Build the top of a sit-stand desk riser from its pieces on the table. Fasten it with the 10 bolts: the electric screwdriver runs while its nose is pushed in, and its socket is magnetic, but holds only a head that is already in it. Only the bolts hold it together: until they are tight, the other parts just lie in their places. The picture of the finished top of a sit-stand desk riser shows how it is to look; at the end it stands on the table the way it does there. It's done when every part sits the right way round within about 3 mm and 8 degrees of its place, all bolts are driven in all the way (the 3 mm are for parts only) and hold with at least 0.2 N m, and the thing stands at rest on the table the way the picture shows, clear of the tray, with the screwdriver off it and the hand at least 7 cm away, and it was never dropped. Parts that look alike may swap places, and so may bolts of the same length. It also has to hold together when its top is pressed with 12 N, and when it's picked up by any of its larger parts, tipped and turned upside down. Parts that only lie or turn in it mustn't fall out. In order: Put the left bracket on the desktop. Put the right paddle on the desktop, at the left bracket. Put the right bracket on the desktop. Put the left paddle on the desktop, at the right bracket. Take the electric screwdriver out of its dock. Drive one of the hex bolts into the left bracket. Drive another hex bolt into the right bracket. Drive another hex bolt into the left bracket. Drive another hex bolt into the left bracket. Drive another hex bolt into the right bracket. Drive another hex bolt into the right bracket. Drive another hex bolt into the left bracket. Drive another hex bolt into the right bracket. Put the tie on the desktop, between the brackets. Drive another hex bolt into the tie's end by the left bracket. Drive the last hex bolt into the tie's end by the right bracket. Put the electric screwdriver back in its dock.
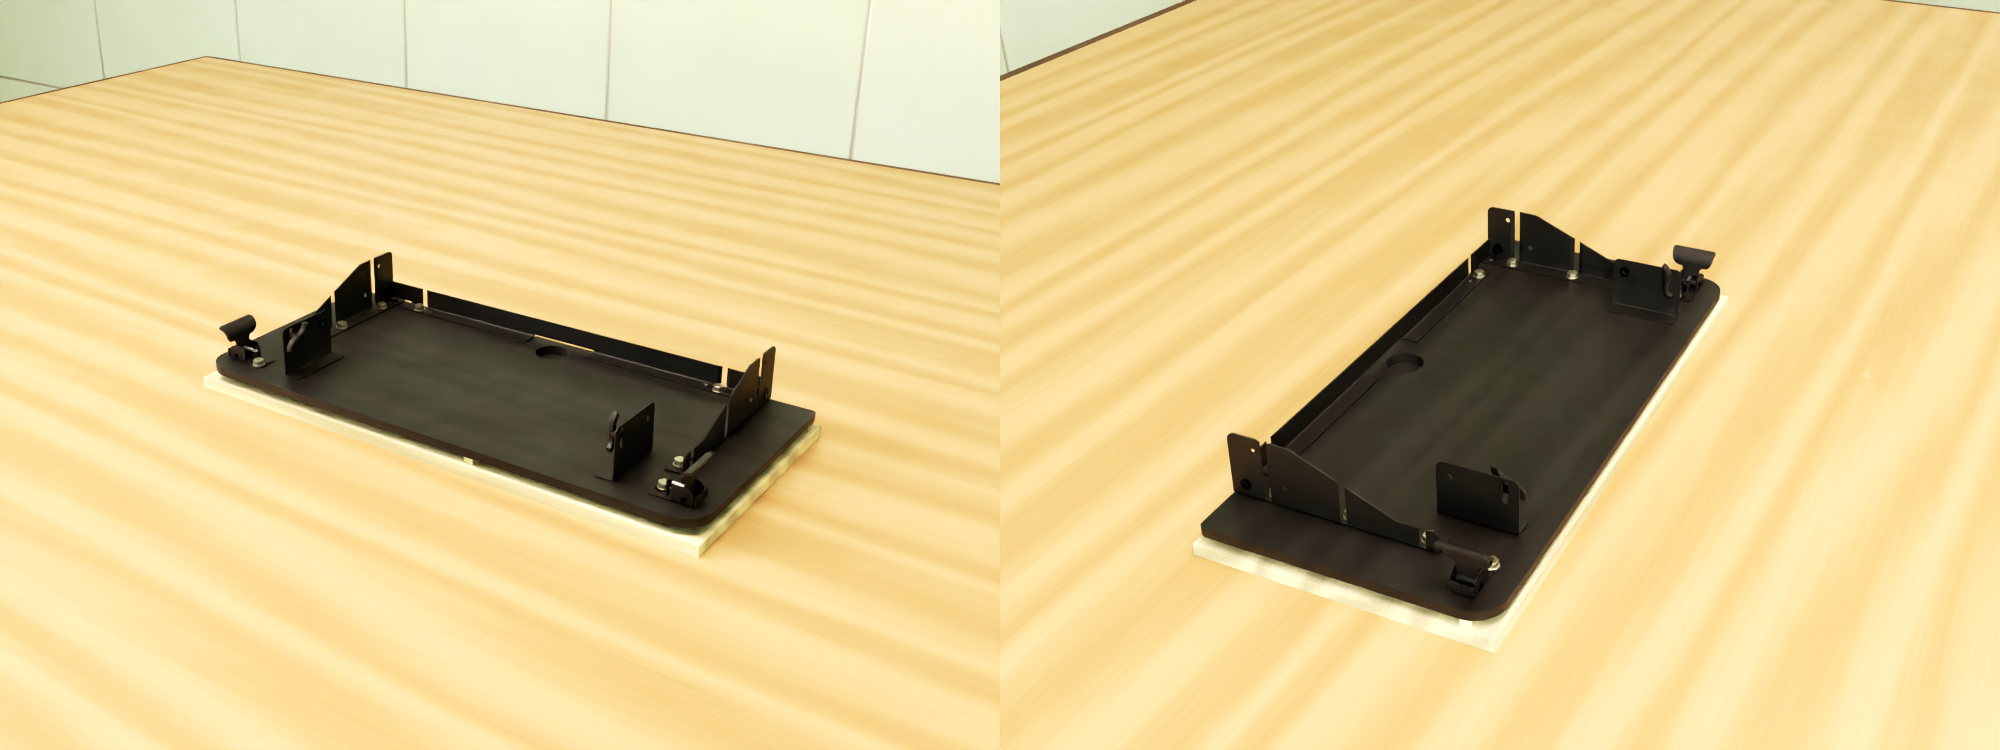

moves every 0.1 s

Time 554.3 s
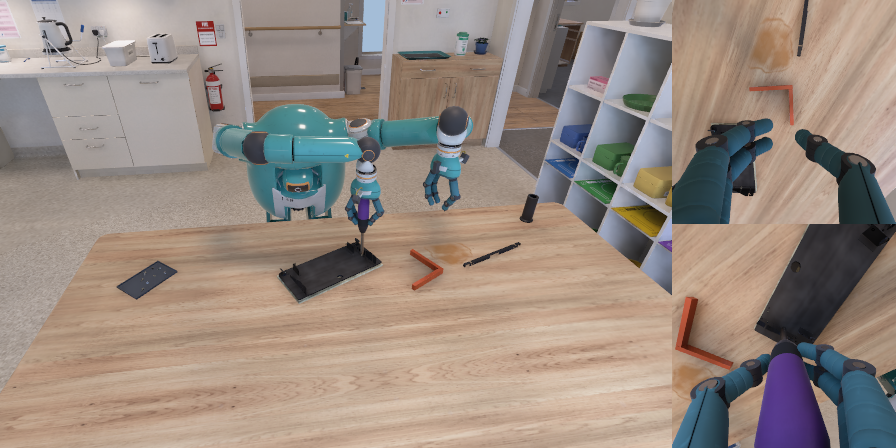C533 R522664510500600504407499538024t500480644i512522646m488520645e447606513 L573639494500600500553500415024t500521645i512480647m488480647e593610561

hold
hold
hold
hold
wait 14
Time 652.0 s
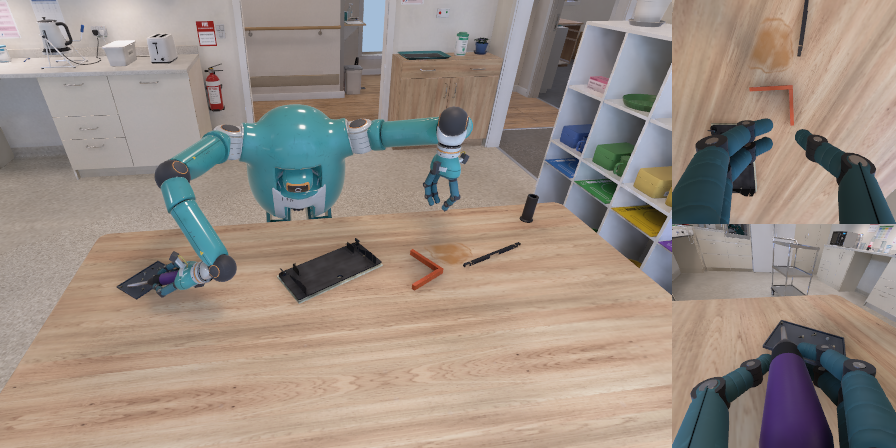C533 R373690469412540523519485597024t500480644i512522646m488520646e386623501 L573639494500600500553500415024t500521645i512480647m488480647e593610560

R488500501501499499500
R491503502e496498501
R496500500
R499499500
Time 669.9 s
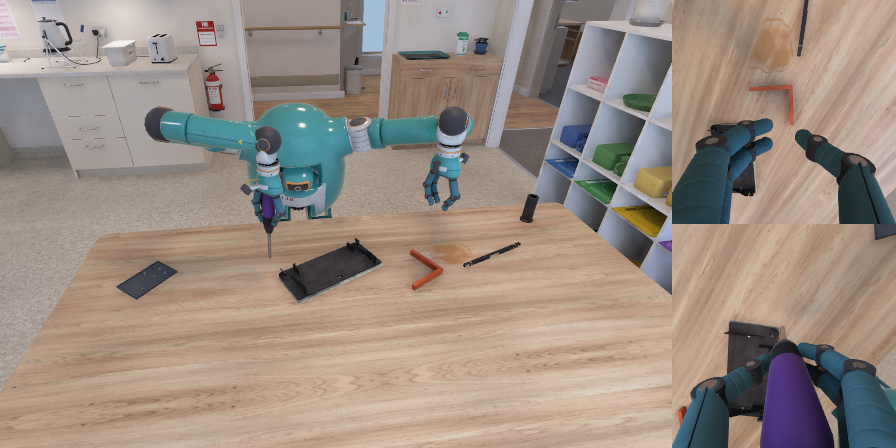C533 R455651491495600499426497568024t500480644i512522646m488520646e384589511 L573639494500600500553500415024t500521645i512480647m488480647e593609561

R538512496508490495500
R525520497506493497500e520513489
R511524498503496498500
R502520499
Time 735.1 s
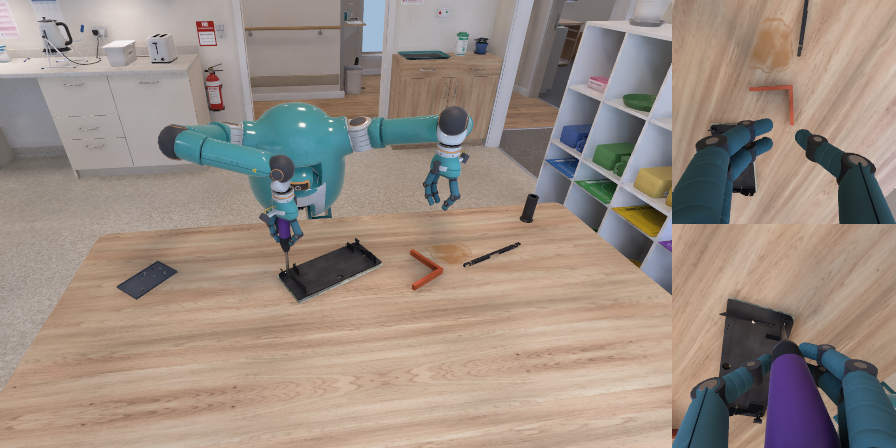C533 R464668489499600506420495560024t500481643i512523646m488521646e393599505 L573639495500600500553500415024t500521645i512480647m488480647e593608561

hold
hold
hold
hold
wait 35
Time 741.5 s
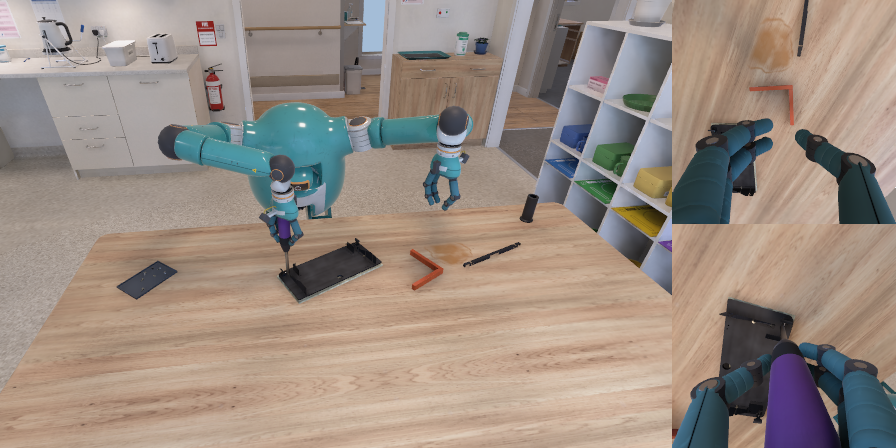C533 R464668489499600506420495560024t500481643i512523646m488521646e393599505 L573639495500600500553500415024t500521645i512480647m488480647e593608561

hold
hold
hold
hold
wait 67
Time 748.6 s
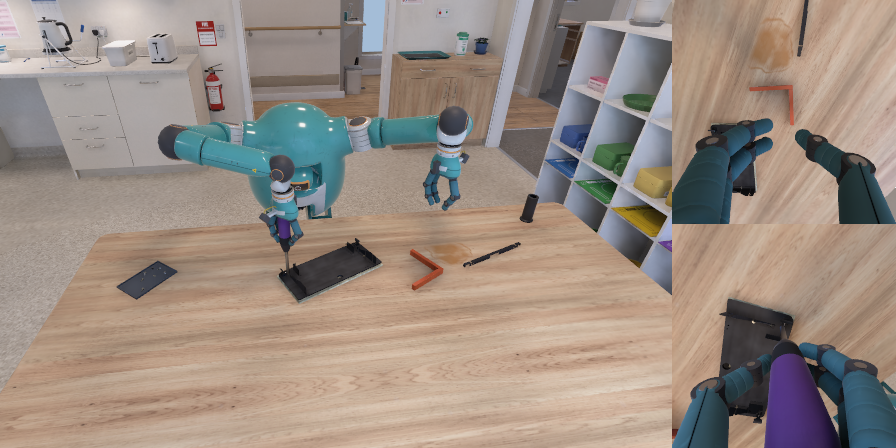C533 R464668489499600506420495560024t500481643i512523646m488521646e393599505 L573639495500600500553500415024t500521645i512480647m488480647e593608561

hold
hold
hold
hold
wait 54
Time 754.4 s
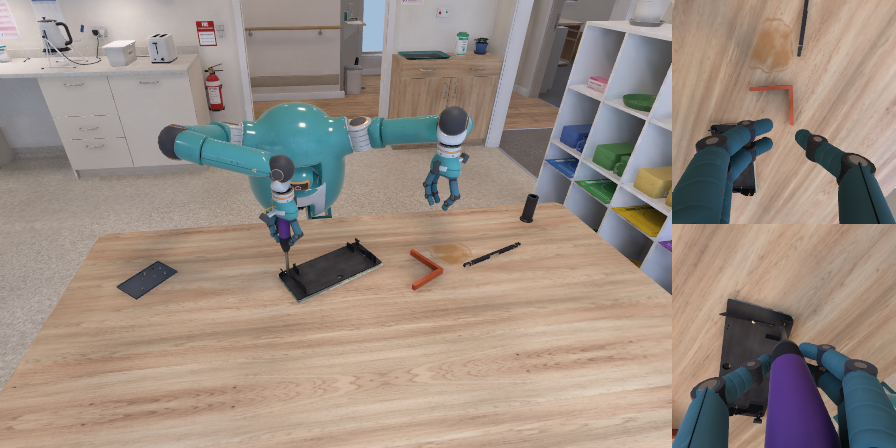C533 R464668489499600506420495560024t500481643i512523646m488521646e393599505 L573639495500600500553500415024t500521645i512480647m488480647e593608561

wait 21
R500503500
R500505499
R500506499
hold
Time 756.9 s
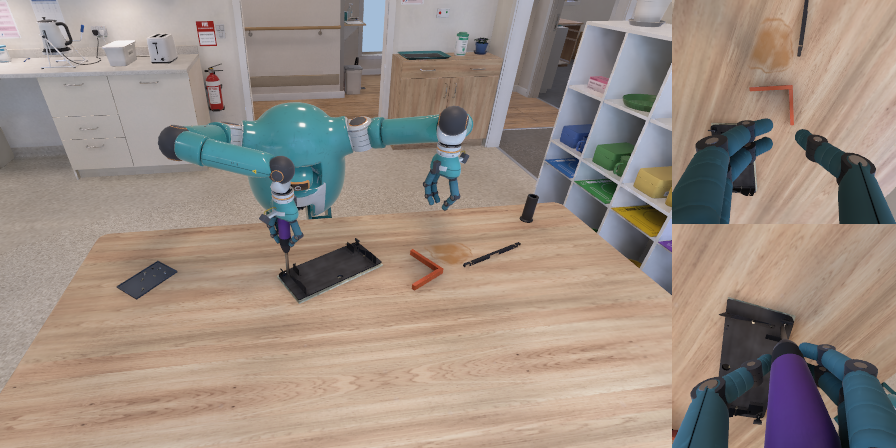C533 R464668489499600506420495560024t500481643i512524646m488521646e393600505 L573639495500600500553500415024t500521645i512480647m488480647e593608561

R500504500
hold
hold
hold
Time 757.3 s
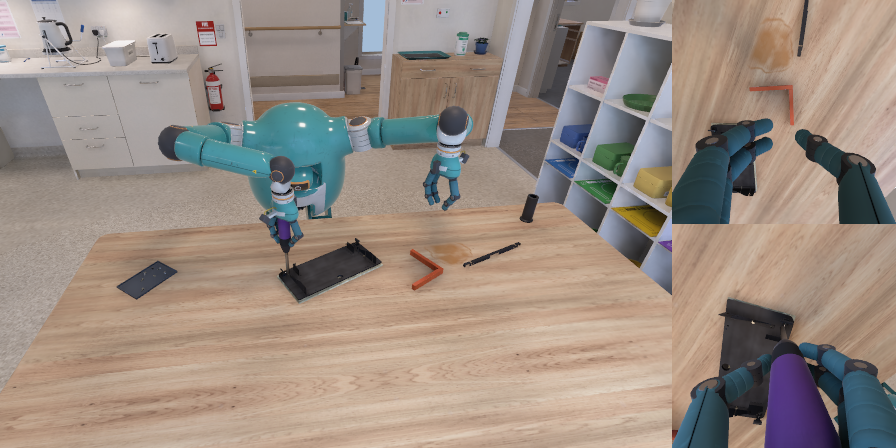C533 R464668489499600506420495560024t500481643i512524646m488521646e393600505 L573639495500600500553500415024t500521645i512480647m488480647e593609561

hold
hold
hold
hold
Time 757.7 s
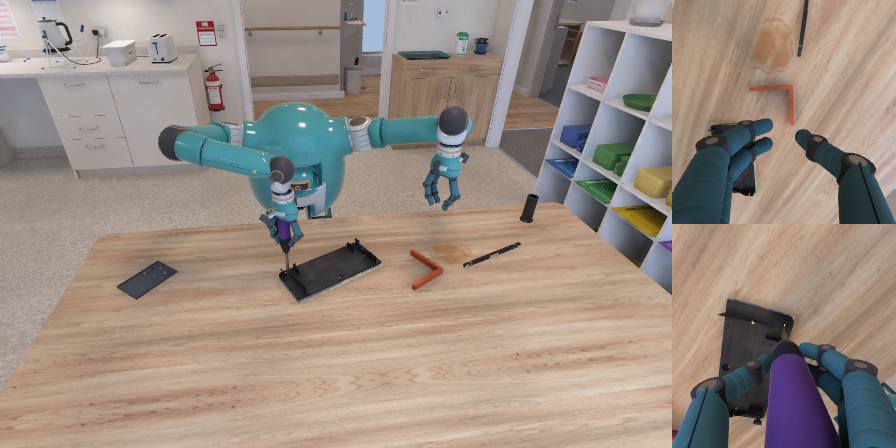C533 R464669489499600506420495560024t500481643i512524646m488521646e393600505 L573639495500600500553500415024t500521645i512480647m488480647e593609561

hold
hold
hold
hold
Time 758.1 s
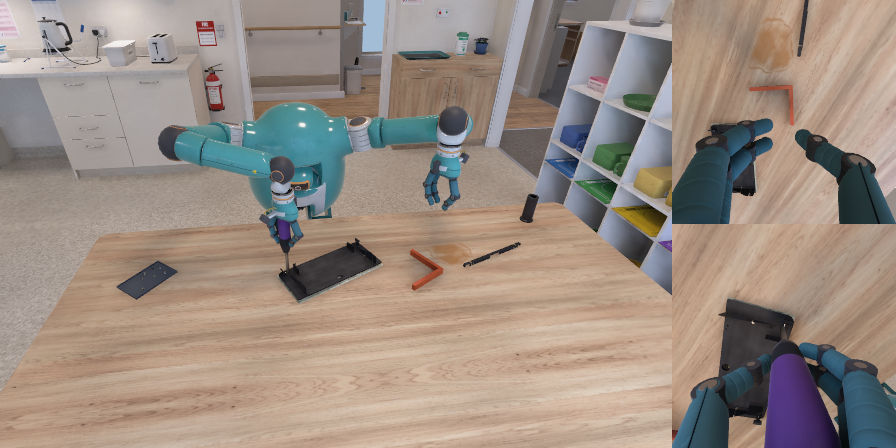C533 R464669489499600506420495560024t500481643i512523646m488521646e393600505 L573639495500600500553500415024t500521645i512480647m488480647e593609561

hold
hold
hold
hold
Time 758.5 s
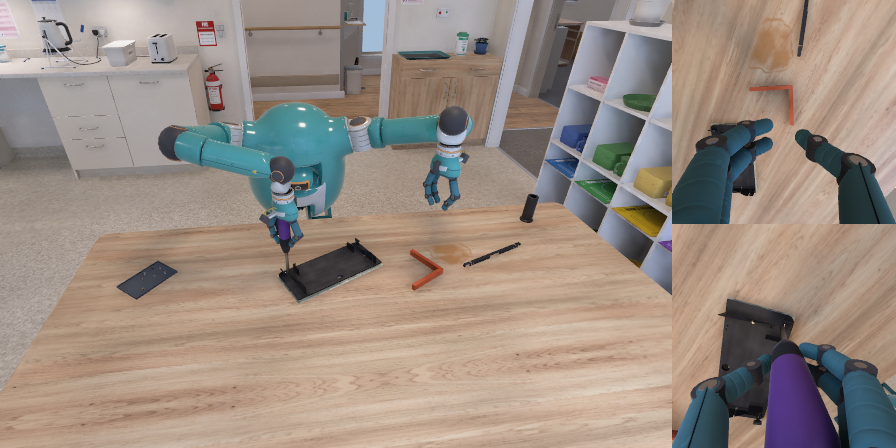C533 R464669489499600506420495560024t500481643i512523646m488521646e393600505 L573639495500600500553500415024t500521645i512480647m488480647e593608561

hold
hold
hold
hold
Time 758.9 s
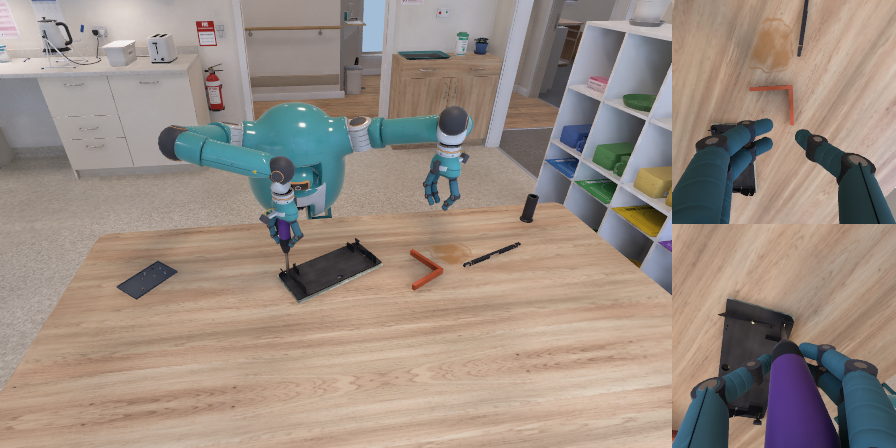C533 R464669489499600506420495560024t500481643i512523646m488521646e393600505 L573639495500600500553500415024t500521645i512480647m488480647e593608561

hold
hold
hold
hold
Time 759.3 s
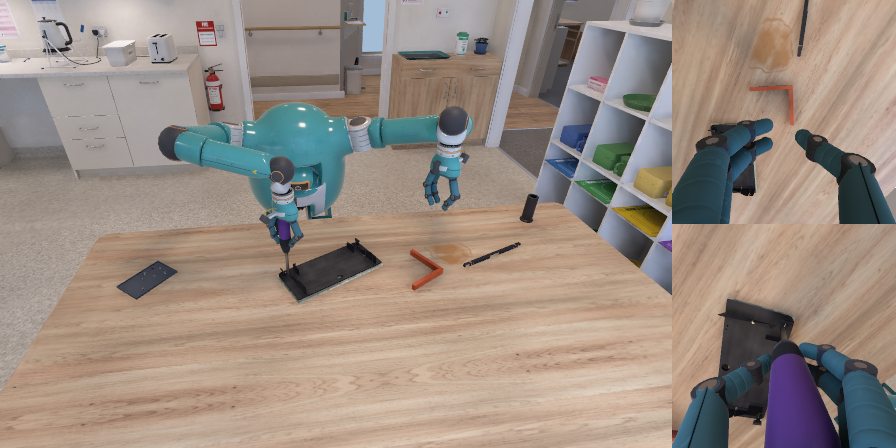C533 R464669489499600506420495560024t500481643i512523646m488521646e393600505 L573639495500600500553500415024t500521645i512480647m488480647e593608561

Rm500478491
hold
hold
hold
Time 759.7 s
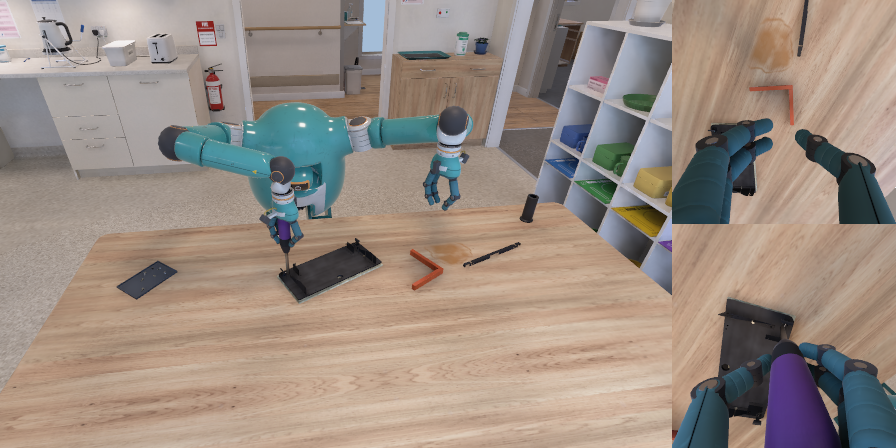C533 R464669489499600506420495560024t500481643i512523646m488521646e393600505 L573639495500600500553500415024t500521645i512480647m488480647e593608561

hold
hold
hold
hold
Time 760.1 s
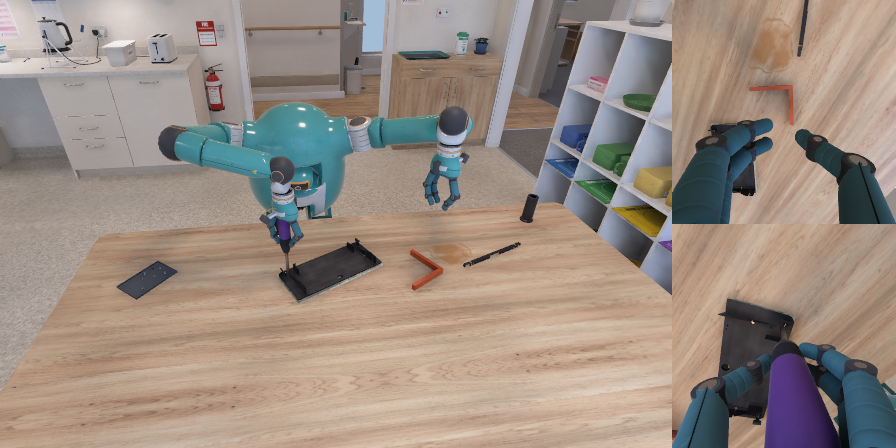C533 R464669489499600506420495560024t500481643i512524646m488521646e393600505 L573639495500600500553500415024t500521645i512480647m488480647e593608561

hold
hold
hold
hold
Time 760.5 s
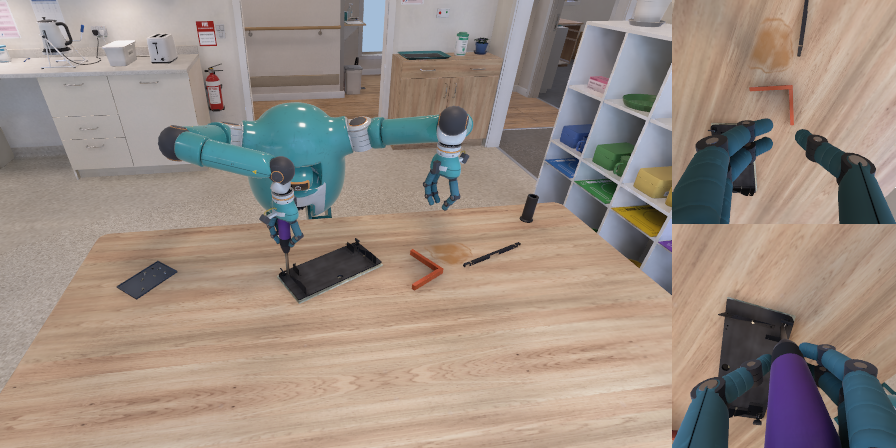C533 R464669489499600506420495560024t500481643i512524646m488521646e393600505 L573639495500600500553500415024t500521645i512480647m488480647e593608561

hold
hold
hold
hold
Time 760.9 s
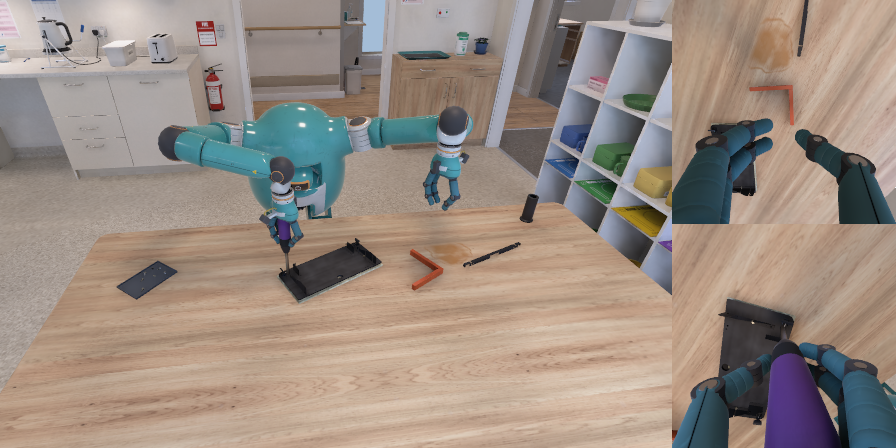C533 R464669489499600506420495560024t500481643i512524646m488521646e393600505 L573639495500600500553500415024t500521645i512480647m488480647e593608561

hold
hold
hold
hold
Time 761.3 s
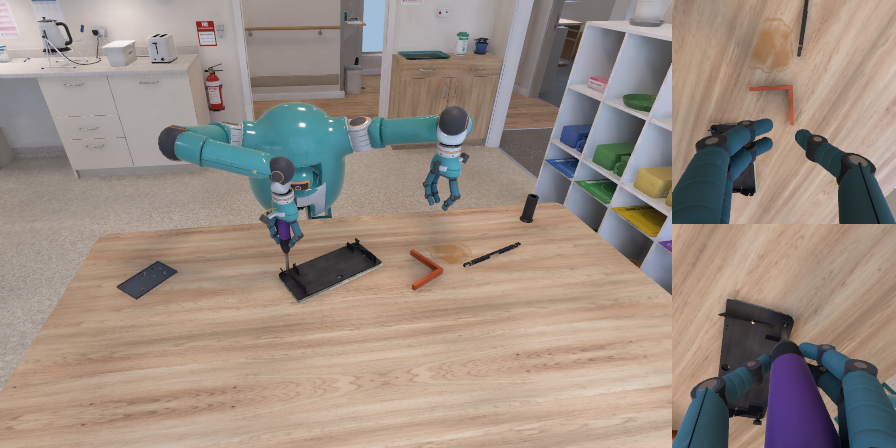C533 R464669489499600506420495560024t500481643i512524646m488521646e393600505 L573639495500600500553500415024t500521645i512480647m488480647e593608561

hold
hold
hold
hold
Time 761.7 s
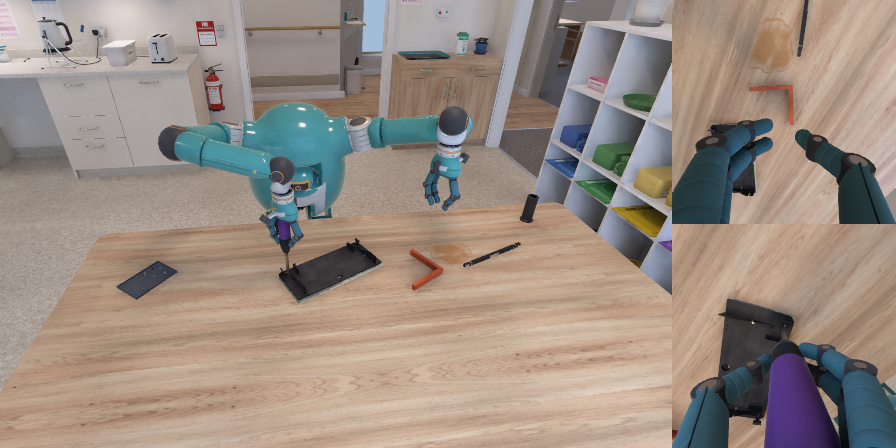C533 R464669489499600506420495560024t500481643i512523646m488521646e393600505 L573639495500600500553500415024t500521645i512480647m488480647e593608561

hold
hold
hold
hold
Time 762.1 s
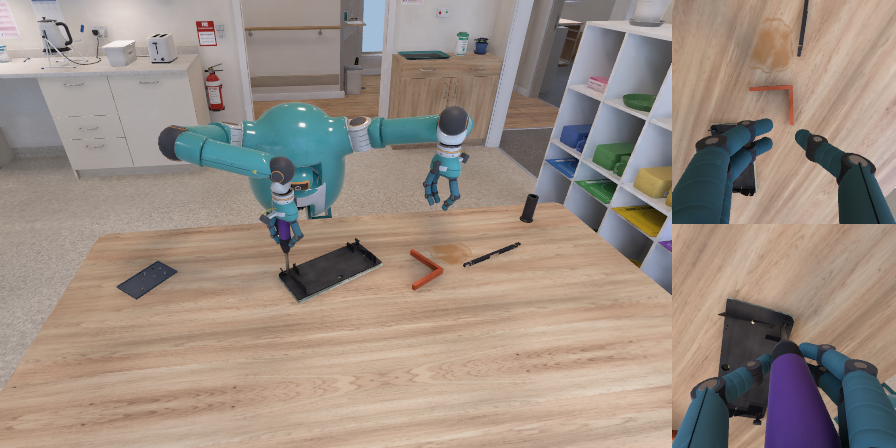C533 R464669489499600506420495560024t500481643i512524646m488521646e393600505 L573639495500600500553500415024t500521645i512480647m488480647e593608561

hold
hold
hold
hold
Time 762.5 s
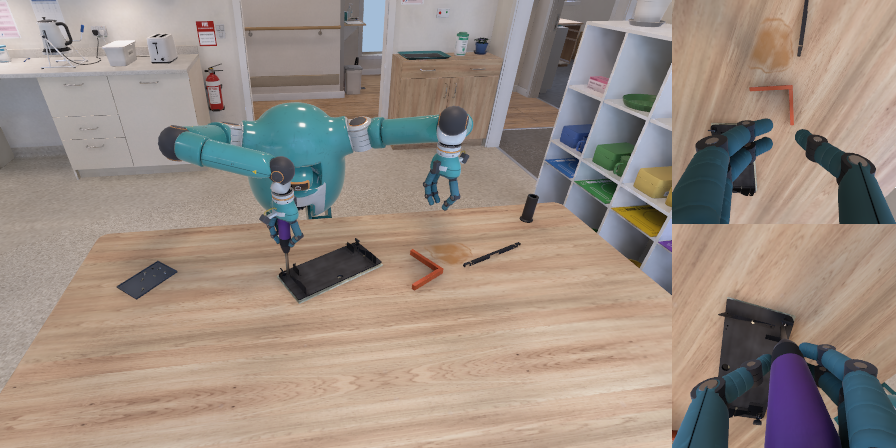C533 R464669489499600506420495560024t500481643i512524646m488521646e393600505 L573639495500600500553500415024t500521645i512480647m488480647e593608561

R500503500
R500508500
R500513500
R500511500
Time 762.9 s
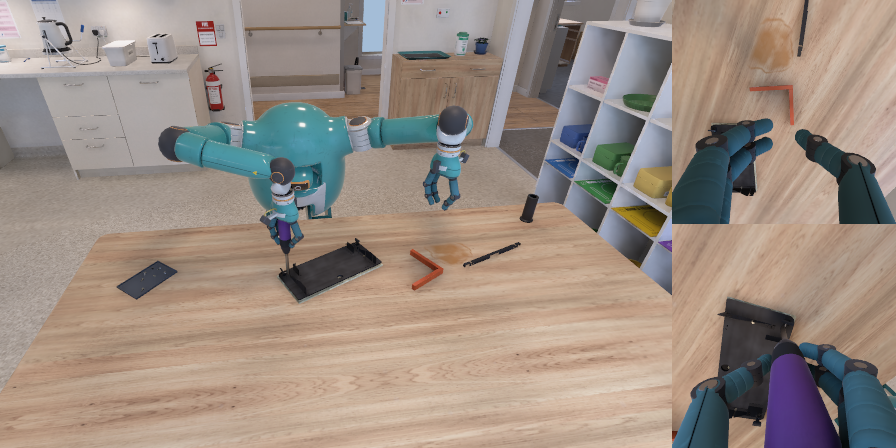C533 R464670489499600506420496560024t500481643i512524646m488521645e393600504 L573639495500600500553500415024t500521645i512480647m488480647e593608561

hold
R499511499
hold
hold
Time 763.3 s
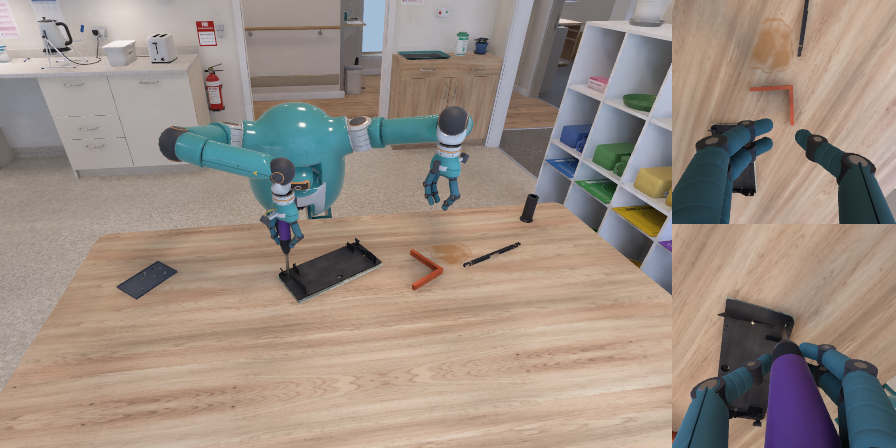C533 R464670489499600506420495560024t500481643i512524646m488521645e393601504 L573639495500600500553500415024t500521645i512480647m488480647e593609561

hold
hold
hold
hold
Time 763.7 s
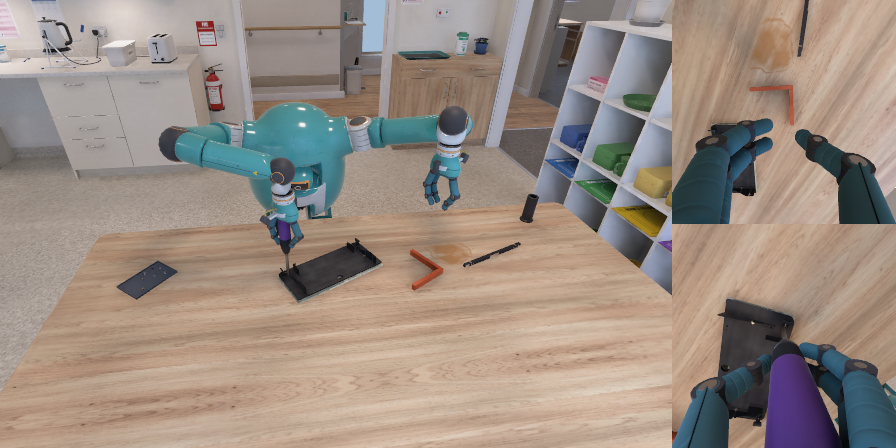C533 R464670489499600506420495560024t500481643i512524646m488521645e393601504 L573639495500600500553500415024t500521645i512480647m488480647e593609561

hold
hold
hold
hold
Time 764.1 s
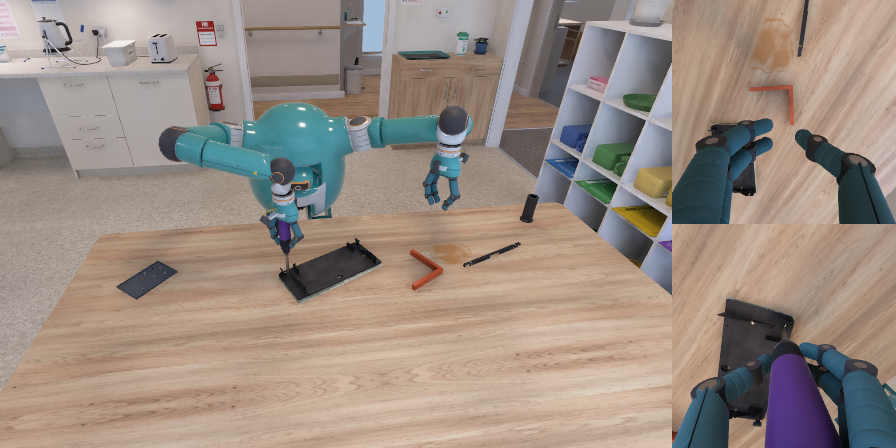C533 R464670489499600506420495560024t500481643i512524646m488521645e393601504 L573639495500600500553500415024t500521645i512480647m488480647e593609561

hold
hold
hold
R499509500
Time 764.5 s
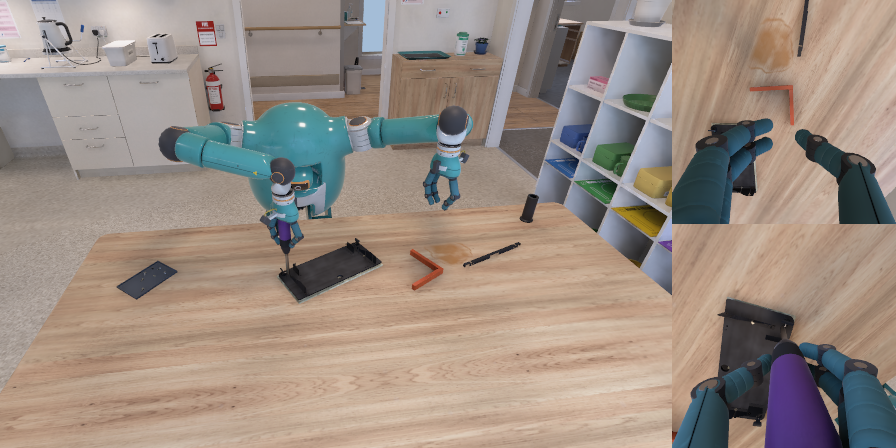C533 R464670489499600506420495560024t500481643i512524646m488521645e393601504 L573639495500600500553500415024t500521645i512480647m488480647e593609561

R499507500
R500504500e500498501
R500501499
R503499500499500502500
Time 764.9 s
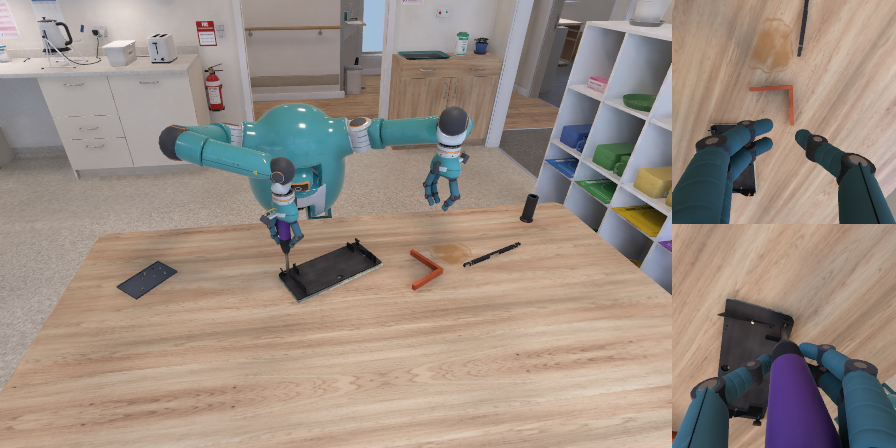C533 R464669489499600506420495560024t500481643i512524646m488521646e394600505 L573639495500600500553500415024t500521645i512480647m488480647e593609561

R507499500499500505500
R512501500499500510500
R516503500500500513500
R518505499500500515500
